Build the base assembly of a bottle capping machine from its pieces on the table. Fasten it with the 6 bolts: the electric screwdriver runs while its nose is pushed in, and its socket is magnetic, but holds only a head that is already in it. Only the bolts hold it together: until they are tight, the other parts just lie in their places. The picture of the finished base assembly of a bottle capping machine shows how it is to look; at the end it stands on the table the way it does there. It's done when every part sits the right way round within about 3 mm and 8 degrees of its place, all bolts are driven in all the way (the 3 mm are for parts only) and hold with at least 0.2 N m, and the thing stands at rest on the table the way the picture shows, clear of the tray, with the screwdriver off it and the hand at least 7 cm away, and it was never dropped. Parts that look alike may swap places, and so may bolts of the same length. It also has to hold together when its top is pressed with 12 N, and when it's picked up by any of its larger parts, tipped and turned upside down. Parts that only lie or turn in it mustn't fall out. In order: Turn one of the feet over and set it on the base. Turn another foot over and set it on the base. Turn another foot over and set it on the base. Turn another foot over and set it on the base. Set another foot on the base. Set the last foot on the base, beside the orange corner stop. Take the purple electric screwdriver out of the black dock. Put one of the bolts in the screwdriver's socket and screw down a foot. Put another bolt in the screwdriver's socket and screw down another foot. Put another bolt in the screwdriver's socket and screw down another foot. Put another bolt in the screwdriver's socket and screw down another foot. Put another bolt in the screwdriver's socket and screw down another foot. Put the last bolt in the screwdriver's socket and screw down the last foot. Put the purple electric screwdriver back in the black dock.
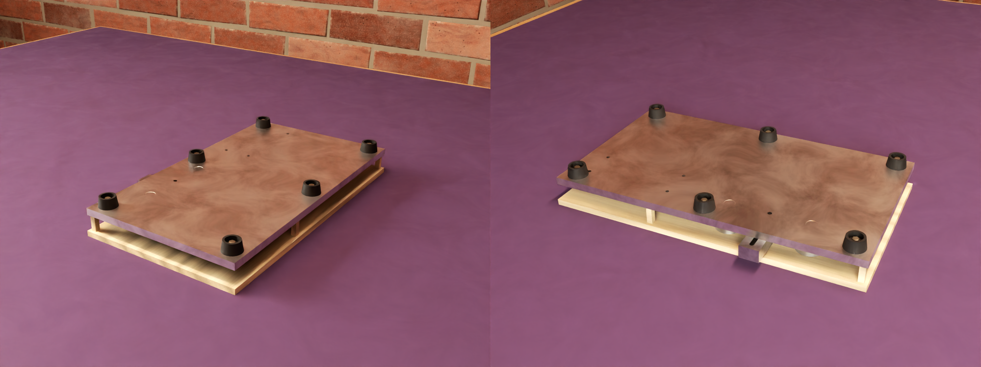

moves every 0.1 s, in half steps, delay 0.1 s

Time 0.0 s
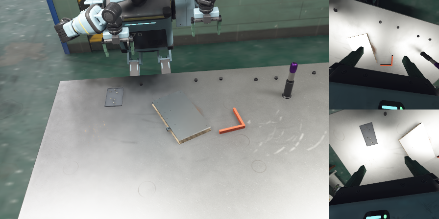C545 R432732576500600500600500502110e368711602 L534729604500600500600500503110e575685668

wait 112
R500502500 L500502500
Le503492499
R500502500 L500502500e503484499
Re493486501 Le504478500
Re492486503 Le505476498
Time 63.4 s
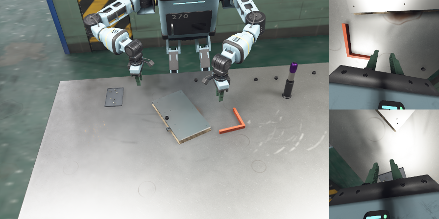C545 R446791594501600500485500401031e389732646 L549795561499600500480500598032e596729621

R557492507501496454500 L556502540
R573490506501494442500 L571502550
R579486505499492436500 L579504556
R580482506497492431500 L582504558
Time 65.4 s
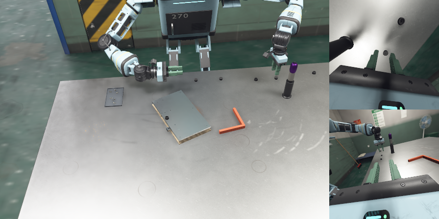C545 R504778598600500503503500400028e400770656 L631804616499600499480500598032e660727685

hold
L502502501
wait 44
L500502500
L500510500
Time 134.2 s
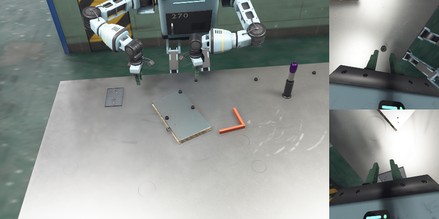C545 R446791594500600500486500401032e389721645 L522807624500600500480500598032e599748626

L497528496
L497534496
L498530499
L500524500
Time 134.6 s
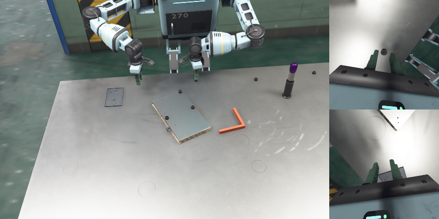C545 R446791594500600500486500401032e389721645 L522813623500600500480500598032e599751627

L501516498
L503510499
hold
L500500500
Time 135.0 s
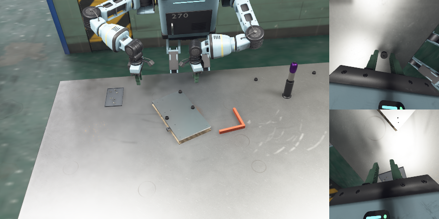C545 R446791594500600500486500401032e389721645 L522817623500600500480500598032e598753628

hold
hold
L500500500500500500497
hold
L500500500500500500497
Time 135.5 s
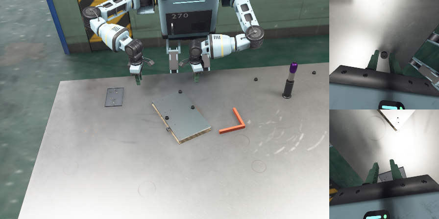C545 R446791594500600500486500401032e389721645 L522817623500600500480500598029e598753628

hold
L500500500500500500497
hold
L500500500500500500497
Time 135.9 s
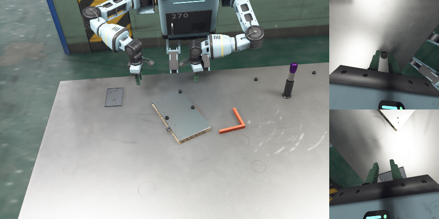C545 R446791594500600500486500401032e389721645 L522817623500600500480500598023e598753628

hold
L500500500500500500497
hold
hold
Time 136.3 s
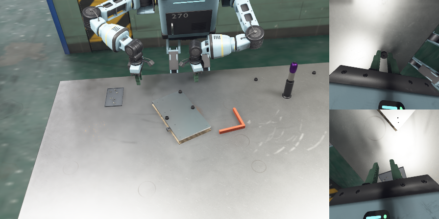C545 R446791594500600500486500401032e389721645 L522817623500600500480500598019e598753628

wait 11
R500500500500500500496
R509498500 L500496500
R524496501 L500488500
R548496502e522492475 L500474500e500482491
R570496504 L500460500
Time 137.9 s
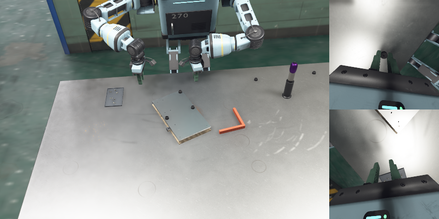C545 R450790595500600500485500401028e391721643 L522815623500600500480500598019e599752627

R582492506500500496500 L501454494498502508500
R587490506499500488500 L502454488498502521500
R585492506500498473500 L501460480500504536500
R583492505501496455500e495518504 L500464473498506551500
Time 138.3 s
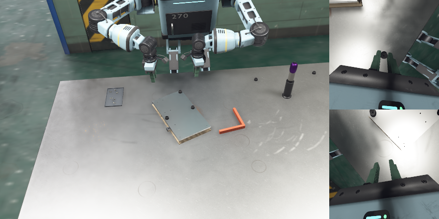C545 R465789596504600500486500401028e399721636 L522806622492600499481499598019e603748627

R577490504499494441500 L499466468497506562500
R572488504499492432500 L500464466496506565500
R568488504498492429500 L501462467495508567500
R564484502496494428500 L502456465494506569500
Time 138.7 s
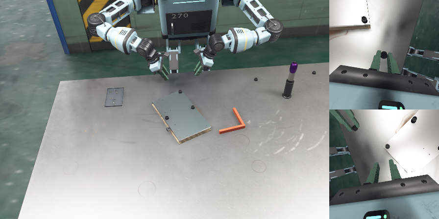C545 R485787597549587502493506400028e396727638 L522797614445584499488494599019e623751638

R563480501496496428500 L505456464492504568500
R563480501496496428500 L508456463492504568500
R559480503494496429500 L508456463492504568500
R556478504494498429500 L509454464490502567500
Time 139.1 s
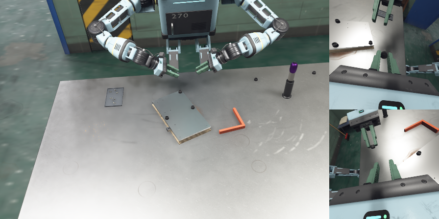C545 R499783598586551503500506400028e393742645 L523787607411546498495495600019e634759652

R555478503494500434500 L505458469491502561500
R553482502494500443500e543598522 L499464475493500553500
R545490501497500458500 L489474483497500537500
R538496500499502477500 L479486489499500520500
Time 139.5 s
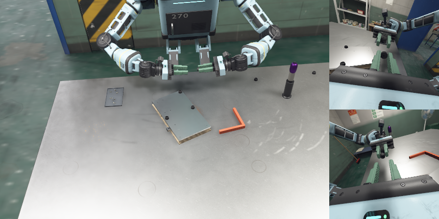C545 R512778599600508503503501400028e400764650 L524779600400506496496500600019e629775661

R531496500498502490500 L475492496
R521498502 L479500501500500504500
R512498499 L488500501
R504500500
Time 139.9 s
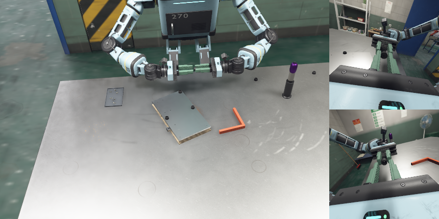C545 R518778599600501502502500400028e406771650 L520777599400500497497500600019e624779661

L498500499
hold
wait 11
R503500499
R507498499
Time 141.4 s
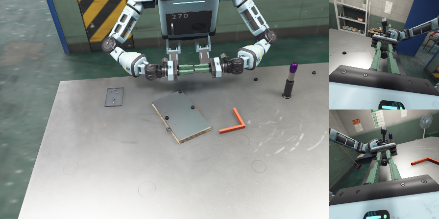C545 R518778599600501502502500400028e406771649 L519777599400500497497500600019e623779661

R509498500
R509498500
R509500500
R500500500
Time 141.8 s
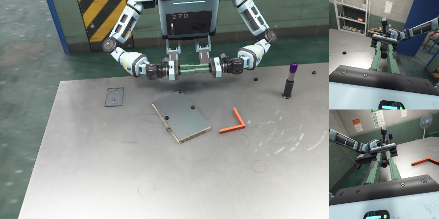C545 R520777599600501502502500400028e407771649 L519777599400500497497500600019e623779661

hold
hold
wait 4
R500500500500500500497
hold
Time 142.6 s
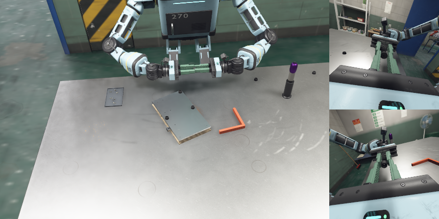C545 R519777599600501502502500400028e407771649 L519777599400500497497500600019e623779661

hold
R501500498500500500497
hold
R500500500500500500497
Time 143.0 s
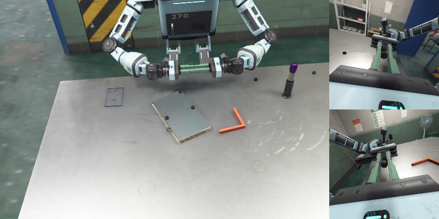C545 R519777599600501503503500400022e407771649 L519777599400500497497500600019e623779661

hold
R500500500500500500497
hold
hold
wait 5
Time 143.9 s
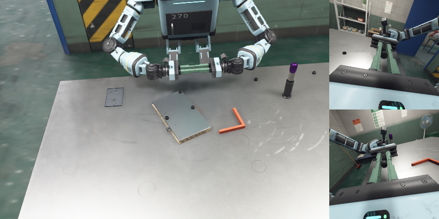C545 R519777599600501503503500400018e407771649 L519777599400500497497500600019e623779661

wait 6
L500500500500500500513
hold
hold
hold
hold
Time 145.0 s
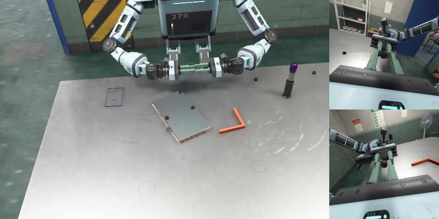C545 R519777599600501503503500400018e407771649 L519777599400500497497500600032e623779661

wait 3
L503500499
L512500499
R496500500 L524502501
R488502498 L542502501501500498500
R474504493 L556504504502500492500
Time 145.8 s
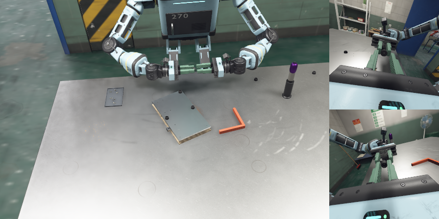C545 R519777599600501503503500400018e407771649 L522777599400500496496500600032e625779662

R456510484 L571512510502500479500
R441516474 L582522515504500466500
R432524465502500505500 L589530519506500454500
R430528462501500516500 L595534522508498446500
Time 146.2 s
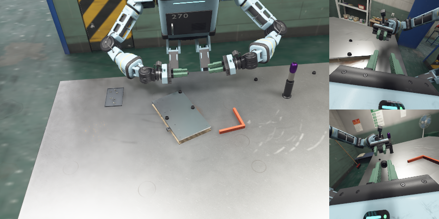C545 R508780595600501502502500400018e404770651 L540781602402520496496498600032e637771666

R436528467502500535500 L599536522508498441500
R444530473504500549500 L602536525508498441500
R449530476505502561500 L602534525508496441500
R454530481504504570500 L600534525508496441500
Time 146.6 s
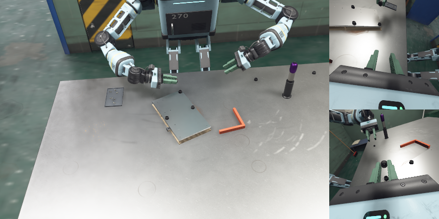C545 R494787588595530503502503400018e398761649 L562789607420560497492495600032e650753671

R452528480505504573500e493408461 L601532523506496440500
R450528479505504573500 L603530524506496440500
R446526479503506573500 L602530525505496442500
R445526481503508573500 L598536524505494442500
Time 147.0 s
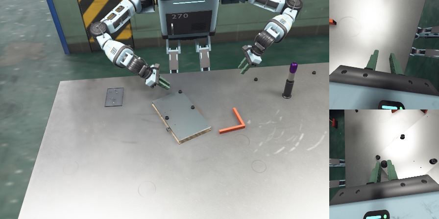C545 R483793583566575502496506400018e397742641 L585796612454589498486495599032e655742675

R447522480501508572500 L588542521504494444500
R448522478500506570500 L576546519503496450500
R452524480500506561500 L553538514501498462500
R459526483500504547500e543478468 L531526509501498476500
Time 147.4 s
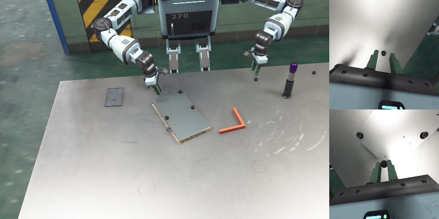C545 R472797579524597500488503401018e404731632 L602803616489599499481499598032e656740677

R468528488501502528500 L512512504e499498493
R476530490502502514500
R485526494
R492516498
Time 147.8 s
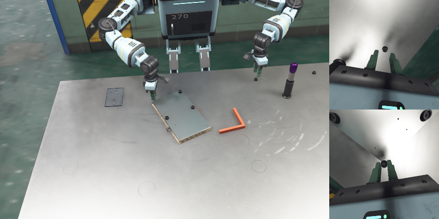C545 R464804575499600500485500401018e411729627 L606807617499600499480501598032e656740676

R497508501
hold
hold
hold
R500500500
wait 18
R504504497
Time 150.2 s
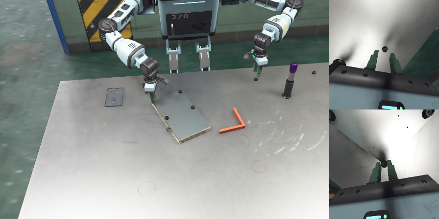C545 R464806575500600500485500401018e411730627 L606807617499600499480501598032e656740676

R508508497
R508508497
R505508498
R504508500
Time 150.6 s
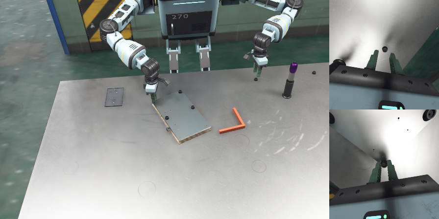C545 R465807575500600500485500401018e412731627 L606807617499600499480501598032e656740676

R504508500
R503510499
R500510500
R498510499
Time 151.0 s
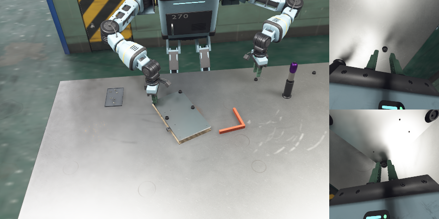C545 R466809575500600500485500401018e413732626 L606807617499600499480501598032e656740676

R498510499
R500500500
hold
hold
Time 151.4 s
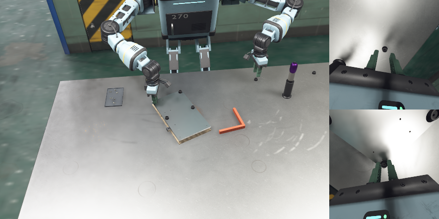C545 R466810575500600500485500401018e413732626 L606807618499600499480501598032e656740676

hold
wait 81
R500500500500500500514
L500508500
L500516500
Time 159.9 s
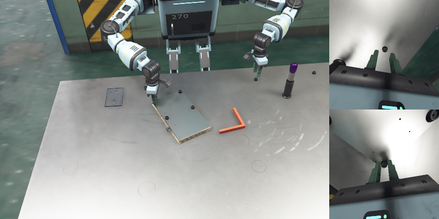C545 R466810575500600500485500401028e413732626 L606807617499600499480501598032e656740676

L501526503
L501534503
L501534503
L499528502
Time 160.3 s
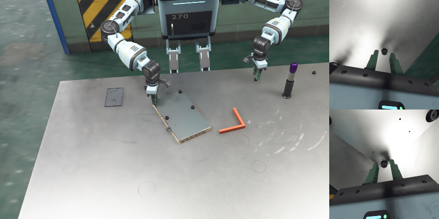C545 R466810575500600500485500401032e413732626 L606813618499600499480500598032e656742676

R500492500 L499520502
R498482499 L498512499
R493468501
R488460505
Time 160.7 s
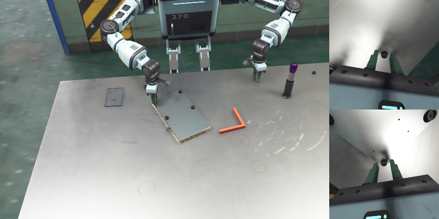C545 R465807575500600500485500401032e413731626 L606817618499600499480500598032e655744676

R473460513
R454468524
R438474533
R425478540
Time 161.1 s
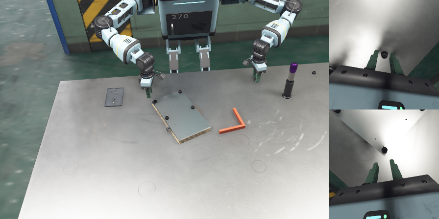C545 R458799578500600500485500401032e406727630 L606817618499600499480501598032e655744676

R421476545
R422476547
R426478543
R430480536e452486558
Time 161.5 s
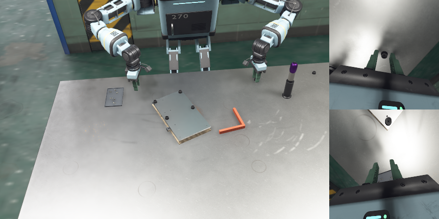C545 R440794588500600500485500401032e391725643 L606817618499600499480501598032e655744676

R448486527
R466492518
R482494509
hold
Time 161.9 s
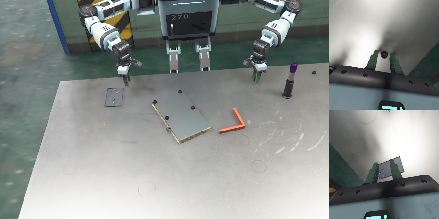C545 R430791594500600500485500401032e383723653 L606817618499600499480501598032e655744676

hold
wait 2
L500500500500500500497
hold
L500500500500500500497
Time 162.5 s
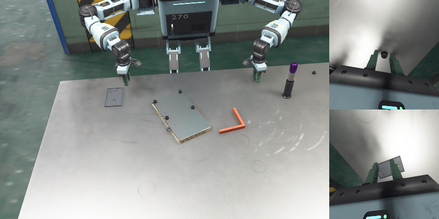C545 R430791594500600500485500401032e383723653 L606817618499600499480501598029e655744676

hold
L500500500500500500497
hold
L500500500500500500497
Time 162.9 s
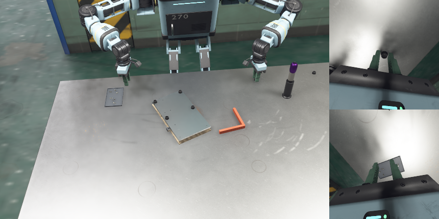C545 R430791594500600500485500401032e383723653 L606817618499600499480501598023e655744676

hold
L500500500500500500497
hold
L500500500500500500497
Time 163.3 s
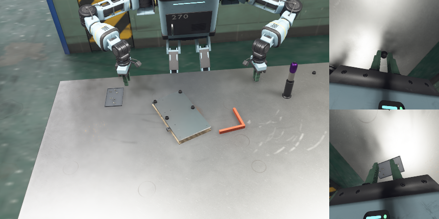C545 R430791594500600500485500401032e383723653 L606817618499600499480501598018e655744676

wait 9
L499492502
L499480502
L500464500
L496456495
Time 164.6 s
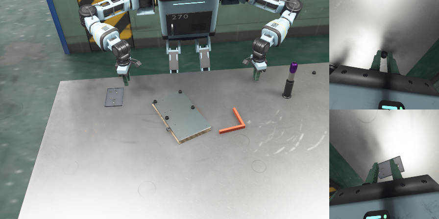C545 R430791594500600500485500401032e383723653 L606816618499600499480501598018e655744676

L483458485
L470464471
L450474456
L436482445e459520427
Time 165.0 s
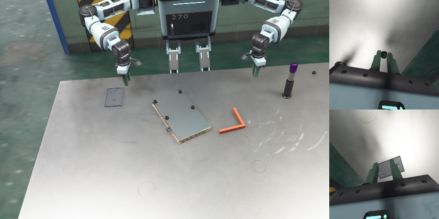C545 R430791594500600500485500401032e383723653 L602806615499600499480501598018e654743672

L428486443
L426486442
L426488442
L427488440
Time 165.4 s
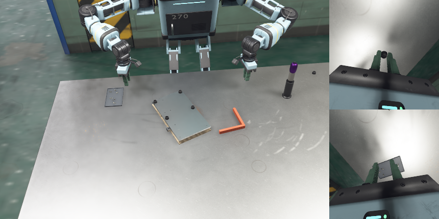C545 R430791594500600500485500401032e383723653 L589803604499600500480500598018e644748656

L430488439
L430488439
L430488439
L429488441
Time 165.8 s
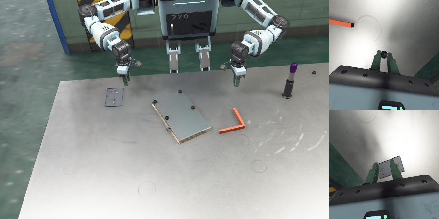C545 R430791594500600500485500401032e383723653 L571800589499600500480500598018e629750641

L429488441
L427488440
L427488437500500500500
L426488435
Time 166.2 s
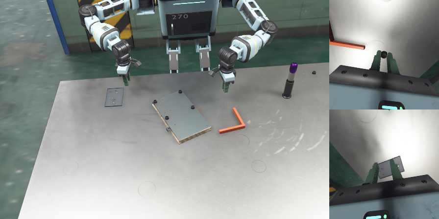C545 R430791594500600500485500401032e383723653 L555797576499600500480500598018e611748629

L428488438498502499500
L435490446
L455492461
L473496475
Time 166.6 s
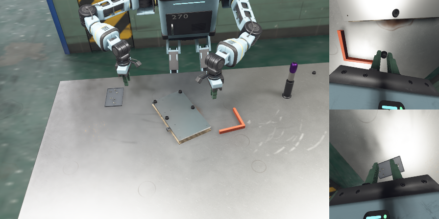C545 R430791594500600500485500401032e383723653 L540795562500600500480500598018e589743622

L489498487
hold
L500500500
hold
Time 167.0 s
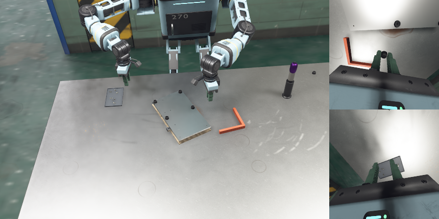C545 R430791594500600500485500401032e383723653 L536794559500600500480500598018e582741621

hold
B502498500
B508493500
B516487500
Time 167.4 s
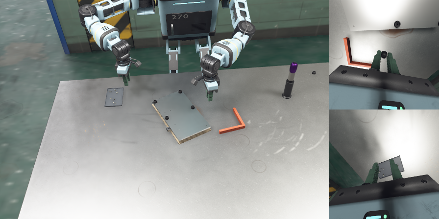C545 R430790594500600500485500401032e382723653 L536794559500600499480500598018e582741621

B524480501
B531475501
B536471500
B539468500
